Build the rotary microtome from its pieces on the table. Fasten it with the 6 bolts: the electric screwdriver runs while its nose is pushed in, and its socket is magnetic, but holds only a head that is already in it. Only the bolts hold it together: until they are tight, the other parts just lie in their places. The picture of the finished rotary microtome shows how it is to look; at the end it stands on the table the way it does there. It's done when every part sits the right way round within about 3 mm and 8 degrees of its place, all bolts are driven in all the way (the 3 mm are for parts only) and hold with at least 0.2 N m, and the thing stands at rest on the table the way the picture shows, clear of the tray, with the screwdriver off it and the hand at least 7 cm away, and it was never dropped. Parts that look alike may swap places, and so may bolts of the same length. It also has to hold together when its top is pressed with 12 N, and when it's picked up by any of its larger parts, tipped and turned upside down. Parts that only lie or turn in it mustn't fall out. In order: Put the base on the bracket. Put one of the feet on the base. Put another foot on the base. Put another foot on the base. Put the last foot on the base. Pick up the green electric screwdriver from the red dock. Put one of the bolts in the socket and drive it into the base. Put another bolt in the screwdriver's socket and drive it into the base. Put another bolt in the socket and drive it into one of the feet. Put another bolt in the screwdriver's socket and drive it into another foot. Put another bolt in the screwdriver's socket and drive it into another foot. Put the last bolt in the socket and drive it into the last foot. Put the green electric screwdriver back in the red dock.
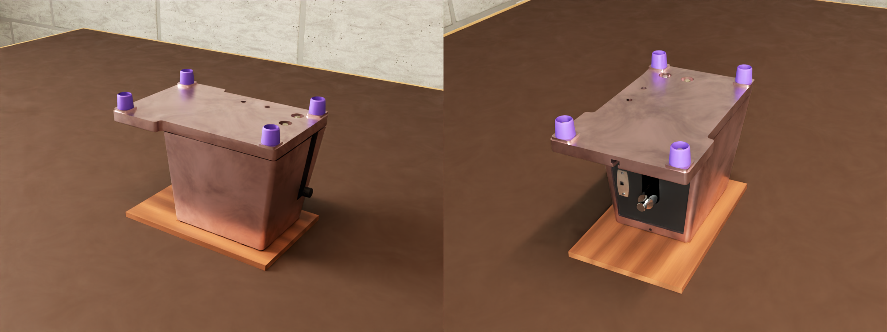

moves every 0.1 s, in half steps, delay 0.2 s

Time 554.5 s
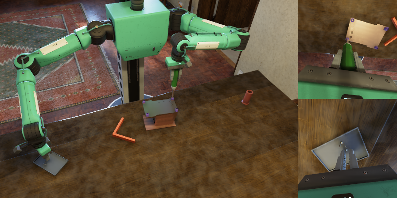C545 R381769414500600500428500569011e353688499 L542703495500600501404500472029e624666535

R501504503
hold
R502498501
R502498501500500500497
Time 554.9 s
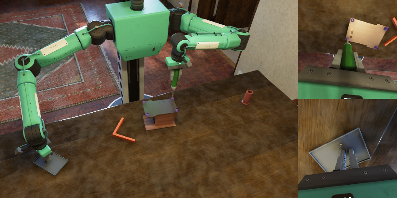C545 R381772414500600500428500569011e354689498 L542703495500600501404500472029e624666535

hold
R501498503500500500497
hold
hold
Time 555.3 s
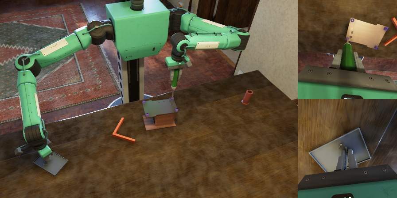C545 R381772414500600500428500569007e354689498 L542703495500600501404500472029e624666535

R501496503500500500508
hold
R501492503
R501490507
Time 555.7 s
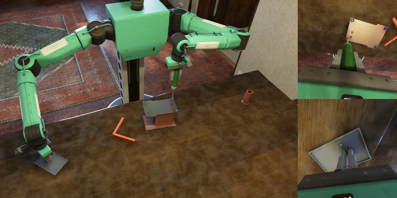C545 R382772414500600500428500569006e354689498 L542703495500600501404500472029e624666535

R500492511
R498498514
R499502513
R499502506
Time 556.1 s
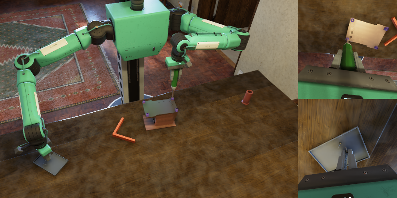C545 R382771415500600500428500569006e353688499 L542703495500600501404500472029e624666535

hold
R501500503500500500514
R501498503499500502504
R499498502
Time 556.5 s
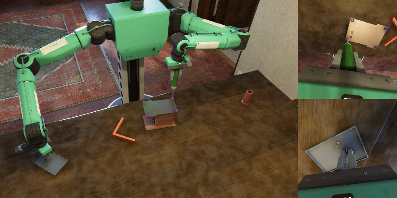C545 R381772416500600500428500569006e353688500 L542703495500600501404500472029e624666535

R496498498
R494498498
R493496495
R492496492
